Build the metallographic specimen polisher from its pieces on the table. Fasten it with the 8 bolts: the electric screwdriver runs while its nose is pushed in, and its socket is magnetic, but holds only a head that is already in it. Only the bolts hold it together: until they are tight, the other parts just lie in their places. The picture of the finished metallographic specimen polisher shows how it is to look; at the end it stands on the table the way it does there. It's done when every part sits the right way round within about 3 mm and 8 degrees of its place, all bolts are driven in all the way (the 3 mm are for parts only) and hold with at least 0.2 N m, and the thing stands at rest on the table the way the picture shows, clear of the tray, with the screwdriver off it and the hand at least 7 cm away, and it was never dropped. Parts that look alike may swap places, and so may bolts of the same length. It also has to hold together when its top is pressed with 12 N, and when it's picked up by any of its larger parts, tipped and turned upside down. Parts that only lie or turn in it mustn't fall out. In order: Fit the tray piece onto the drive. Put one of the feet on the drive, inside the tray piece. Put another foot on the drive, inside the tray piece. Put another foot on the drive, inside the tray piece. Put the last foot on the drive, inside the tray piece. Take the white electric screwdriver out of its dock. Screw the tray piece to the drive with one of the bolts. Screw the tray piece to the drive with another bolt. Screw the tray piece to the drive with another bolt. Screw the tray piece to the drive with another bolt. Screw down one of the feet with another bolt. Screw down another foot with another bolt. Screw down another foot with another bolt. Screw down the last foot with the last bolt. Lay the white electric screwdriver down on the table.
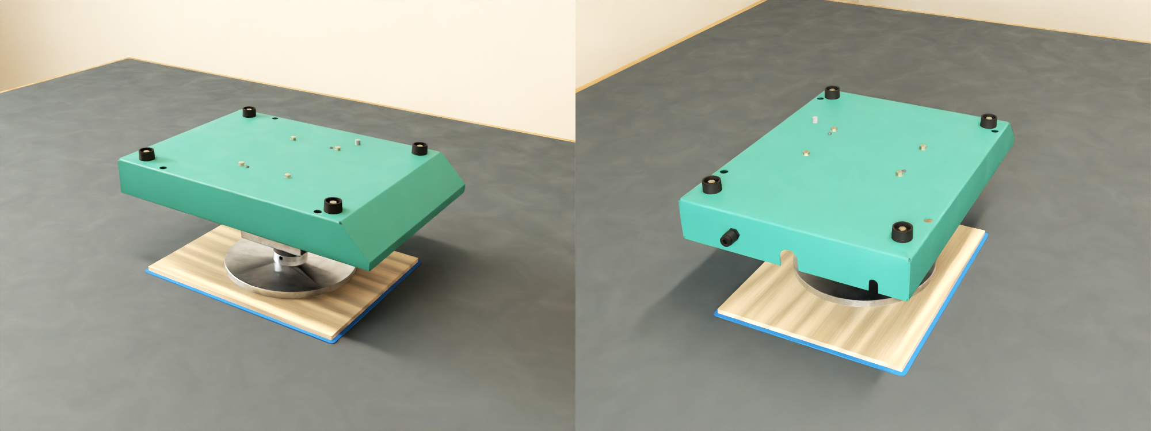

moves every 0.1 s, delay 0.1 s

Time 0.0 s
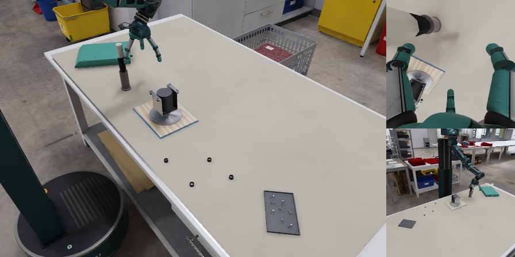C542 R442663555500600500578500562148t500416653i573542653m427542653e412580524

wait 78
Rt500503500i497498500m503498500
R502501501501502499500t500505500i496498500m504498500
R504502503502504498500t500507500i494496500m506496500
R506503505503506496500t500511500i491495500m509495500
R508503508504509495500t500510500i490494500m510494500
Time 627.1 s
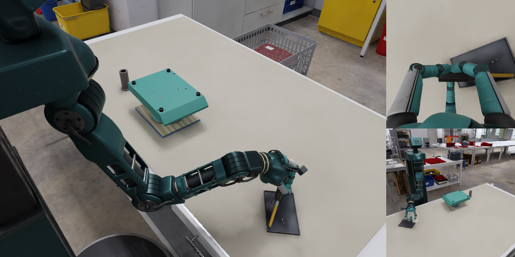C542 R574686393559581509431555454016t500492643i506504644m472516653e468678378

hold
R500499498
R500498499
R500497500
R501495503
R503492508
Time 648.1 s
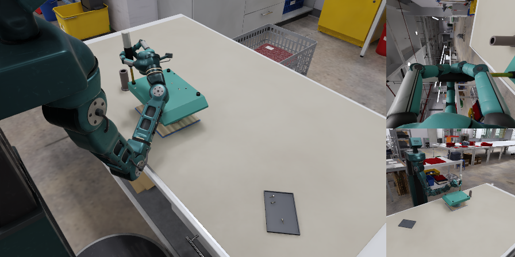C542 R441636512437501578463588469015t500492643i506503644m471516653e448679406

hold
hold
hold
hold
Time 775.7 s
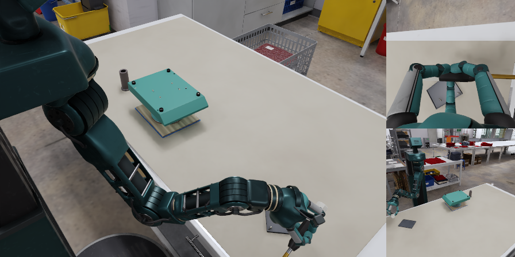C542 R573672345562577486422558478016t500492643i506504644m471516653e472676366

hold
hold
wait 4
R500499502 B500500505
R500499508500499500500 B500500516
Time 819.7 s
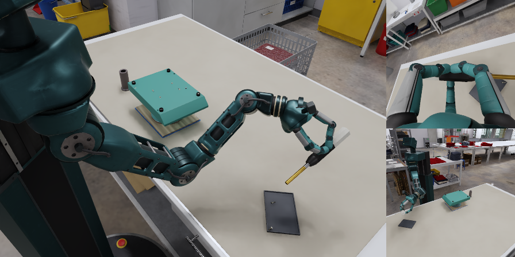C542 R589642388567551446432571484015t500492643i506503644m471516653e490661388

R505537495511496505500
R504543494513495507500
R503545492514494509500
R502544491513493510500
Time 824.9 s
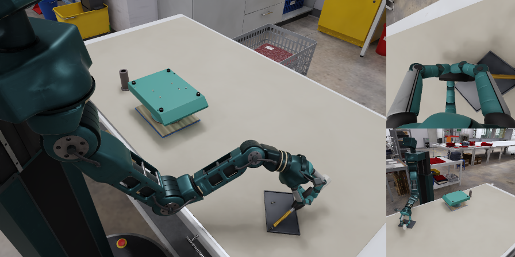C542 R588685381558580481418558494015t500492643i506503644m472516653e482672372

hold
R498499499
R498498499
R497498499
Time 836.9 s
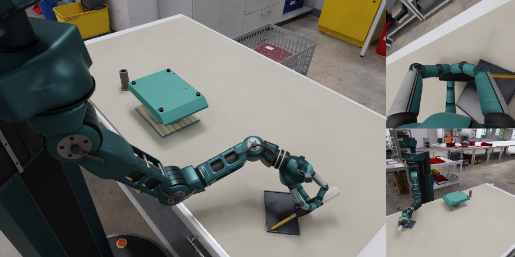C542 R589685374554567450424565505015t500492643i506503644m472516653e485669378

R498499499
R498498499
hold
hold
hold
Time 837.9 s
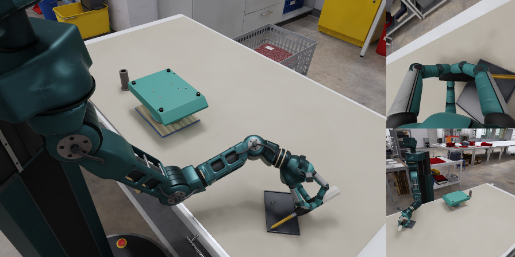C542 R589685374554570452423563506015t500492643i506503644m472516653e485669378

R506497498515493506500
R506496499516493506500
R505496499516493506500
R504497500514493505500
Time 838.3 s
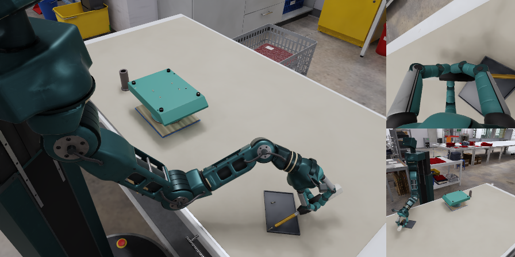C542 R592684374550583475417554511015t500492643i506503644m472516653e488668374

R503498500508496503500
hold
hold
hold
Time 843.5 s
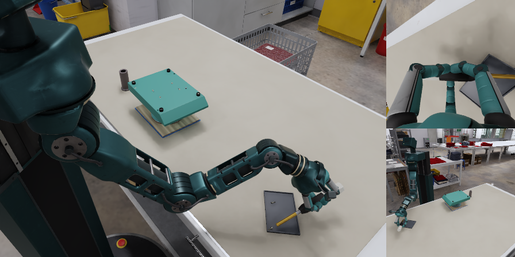C542 R593684375548587486414550512015t500492643i506503644m472516653e490667371

R497499508500494500500
R496500511500492500500
R497500510500492500500
R498499506500495500500
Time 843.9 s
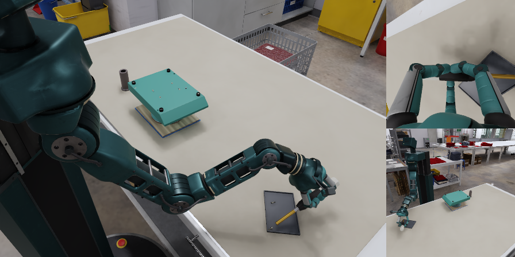C542 R592684379549587491413550504015t500492643i506503644m472516653e489668371

R499498502500497500500
hold
hold
hold
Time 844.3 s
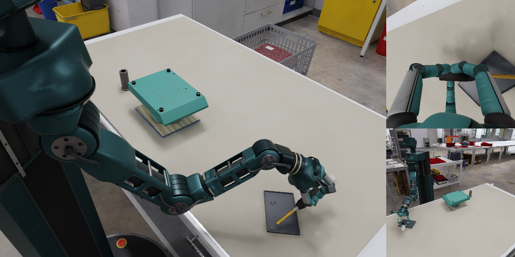C542 R591684380550587493413550500015t500492643i506503644m472516653e488668370

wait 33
R499499500
R497500499
R496501498
R495502497
R495503498
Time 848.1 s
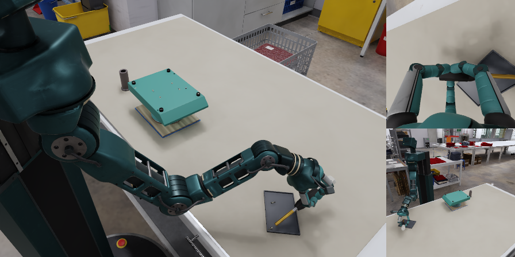C542 R590685379550587493413550500015t500492643i506503644m472516653e487669370

R497504499
R499504500
R499502499
R498500499
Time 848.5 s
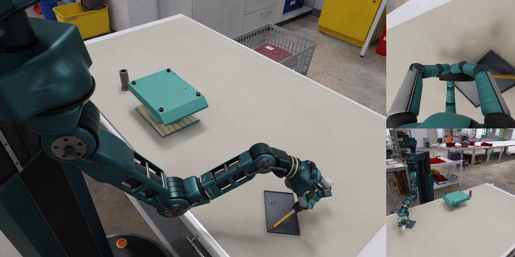C542 R589687379549587493413550500015t500492643i506503644m472516653e486670369

R497499499
R497499499
hold
R498499499
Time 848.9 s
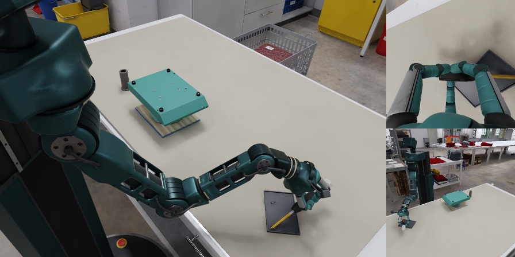C542 R589687378550587493413550500015t500492643i506503644m472516653e485671369

hold
R498498500
R498498500
R498499499
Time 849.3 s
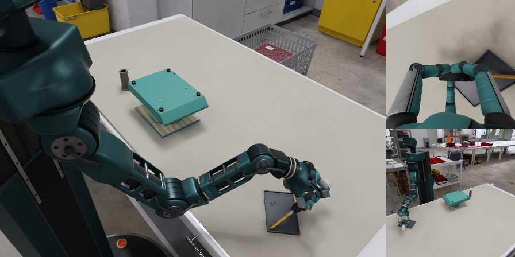C542 R588687378550587493413550500015t500492643i506503644m472516653e485671369

R498499499
R499498499
hold
hold
R500498500
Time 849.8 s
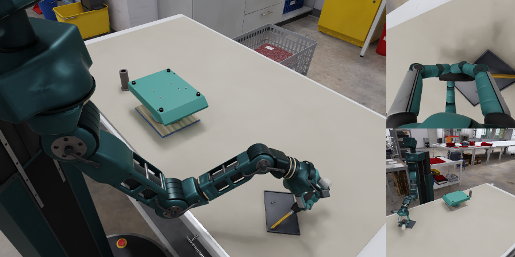C542 R588686378550587493413550500015t500492643i506503644m472516653e485671369

R502497501
R505494504
R508492506
R506494505
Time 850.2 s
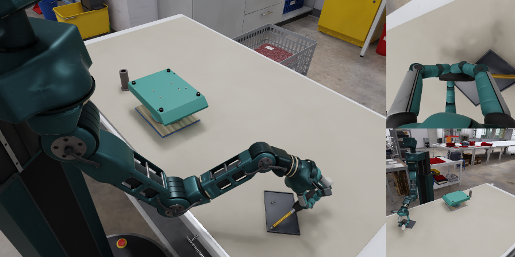C542 R590685379549587493413550500015t500492643i506503644m472516653e486670369

R502497502
hold
hold
hold
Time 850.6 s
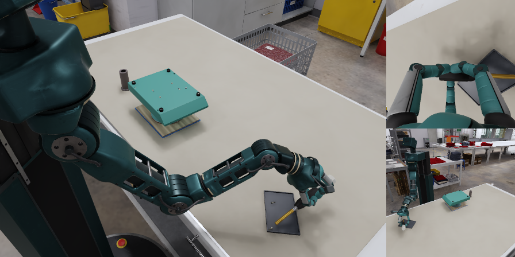C542 R591684380549587493413550500015t500492643i506503644m472516653e488669370

hold
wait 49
R500498500498502499500
R499498500495503497500
R498499501491504495500
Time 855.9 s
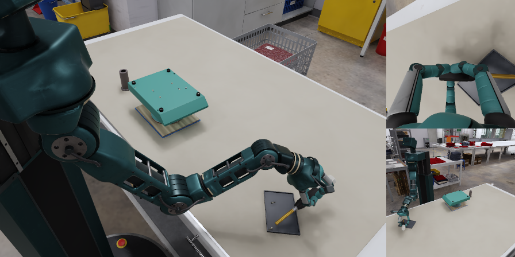C542 R591684380550586491413550501015t500492643i506503644m472516653e488669371

R498500503488506493500
R498499504486507492500
R498498504484507491500
R498499503484507491500
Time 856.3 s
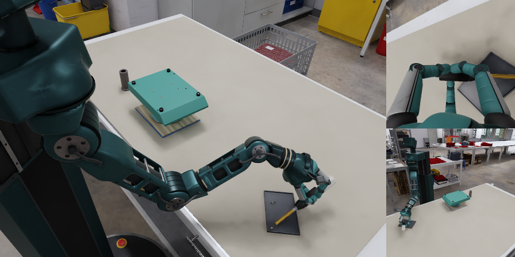C542 R590684380556578473419558498015t500492643i506503644m472516653e484670375

R498499503485507492500
R497498503485507492500
R498498503486506492500
R498498502489504493500
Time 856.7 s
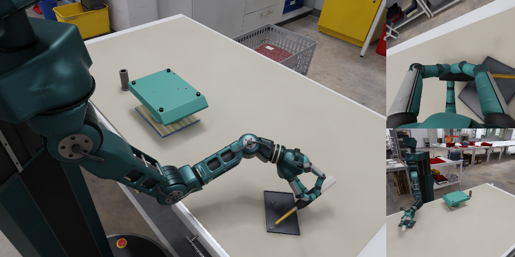C542 R590683381561561450426567492015t500492643i506503644m472516653e483670380

R499497501493503495500
hold
hold
hold
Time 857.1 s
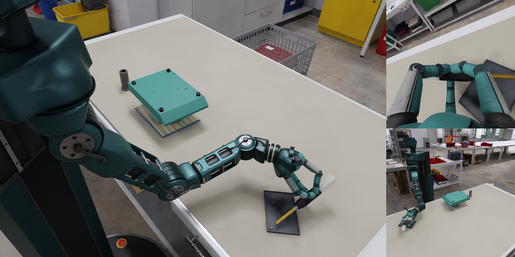C542 R590682382563551441431571487015t500492643i506503644m472516653e483669382

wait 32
R499499500
R498499499
R496500497
R495502496
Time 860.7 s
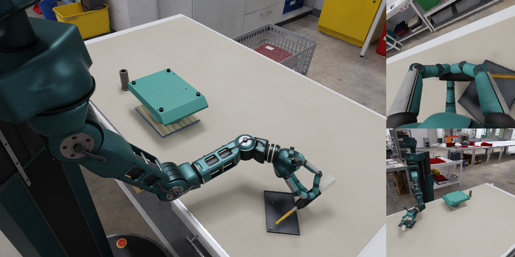C542 R589683381563551441431571487015t500492643i506503644m472516653e483669382

R496504497
R498504499
R499504500
R499503500
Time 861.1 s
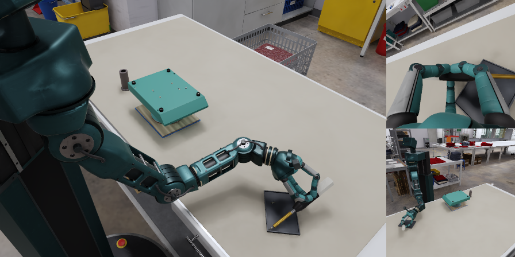C542 R588684380563551441431571487015t500492643i506503644m472516653e481671381

R497501499
R497499498
R497499499
R498498499
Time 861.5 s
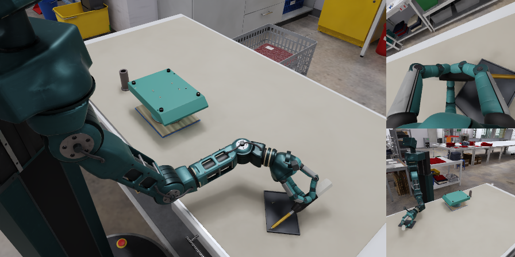C542 R587685380563551441431571487015t500492643i506503643m472516653e480671380

R498498499
R498499499
R498499499
R498499499
hold
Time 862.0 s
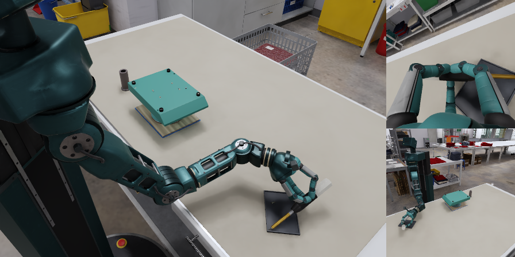C542 R586685379563551441431571487015t500492643i506503643m472516653e480672380

hold
hold
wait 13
R499499500
R500497500
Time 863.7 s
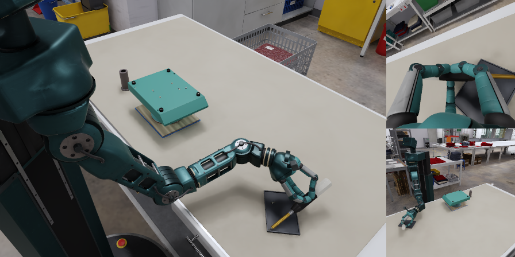C542 R586685379563551441431571487015t500492643i506503643m472516653e480672380

R502496500502499502500
R504496500508496505500
R505496500512494507500
R505496500513493508500
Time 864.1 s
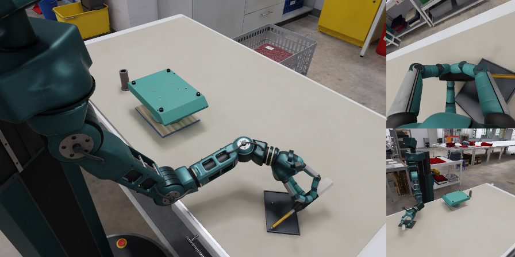C542 R588684380562558448428569490015t500492643i506503643m472516653e480671379

R505495499513493508500
R505495500514493508500
R504497500511495506500
R502498500
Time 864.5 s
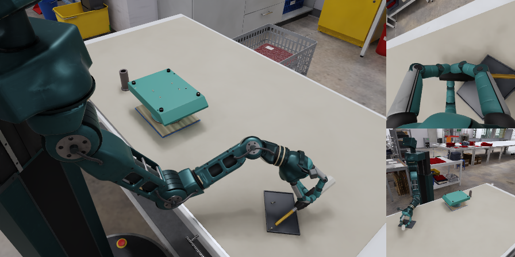C542 R590683380559574467421561496015t500492643i506503643m472516653e483671376

R500499501501499500500
hold
hold
hold
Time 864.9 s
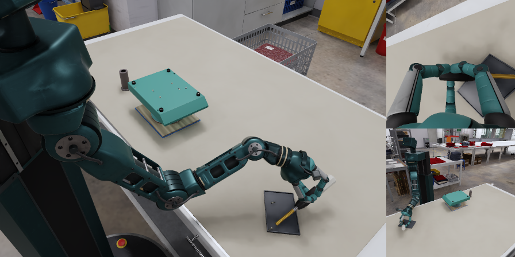C542 R590683380559575469420560496015t500492643i506503643m472516653e483671375

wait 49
R498499499
R497500498
R496502498
R496503499
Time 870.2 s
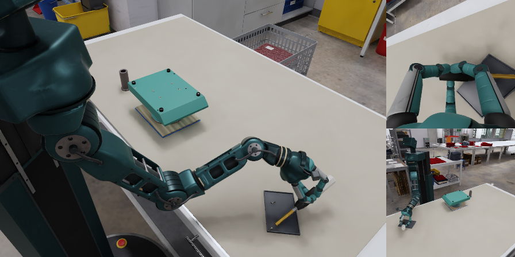C542 R590683380558575469420560496015t500492643i506503643m472516653e483671375

R497503499
R499504500
R499503499
R498501499
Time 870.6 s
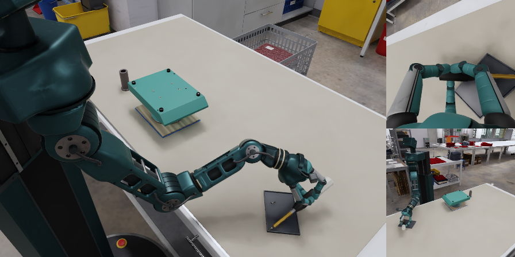C542 R589685380559575469420560496015t500492643i506503643m472516653e482672374

R498499499
R498499499
R498499499
R497499499
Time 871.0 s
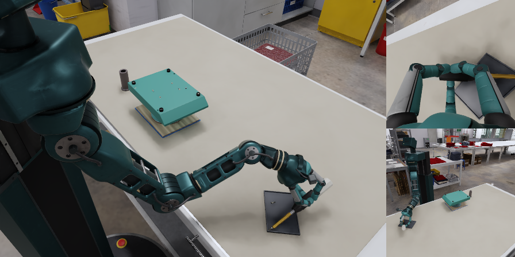C542 R588686379559575469420560496015t500492643i506503643m472516653e481672374

hold
R498498500
R498498500
R498499500
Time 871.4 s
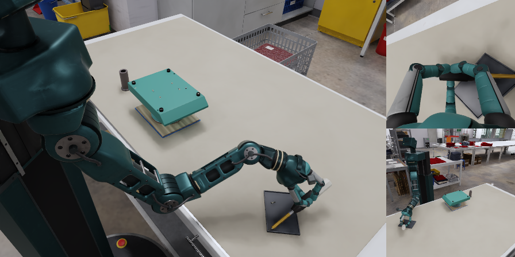C542 R587686379559575469420560496015t500492643i506503643m472516653e480673374

hold
hold
R498499499
hold
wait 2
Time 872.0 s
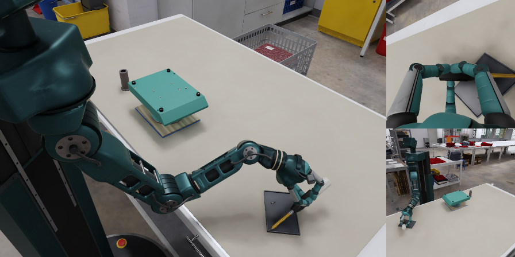C542 R587685379559575469421561496015t500492643i506503643m472516653e480673374

hold
hold
hold
hold
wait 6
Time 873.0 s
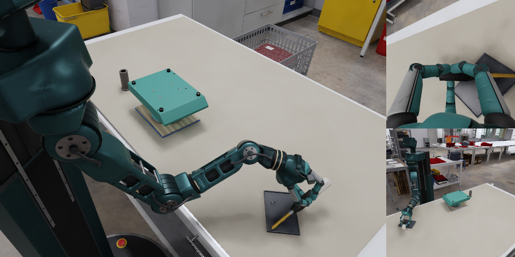C542 R587685379559575469421561496015t500492643i506503643m472516653e480673374

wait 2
R499498500
R500497501
R501497502495503498500
R501497504489506494500
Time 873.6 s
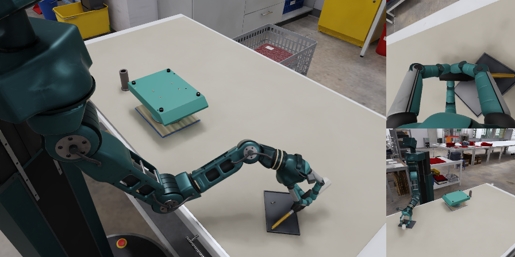C542 R587685379559575468421561496015t500492643i506503643m472516653e480673374

R501496506486507492500
R501496506486507491500
R501497505486507491500
R501497504486507491500
